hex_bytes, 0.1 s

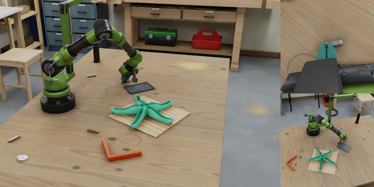R -95 780 1797, -31 79 52, 86 0 52, 6. Camera 809, 0 44 90, 100 1 0

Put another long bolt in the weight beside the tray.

7F4802811800800800FFC
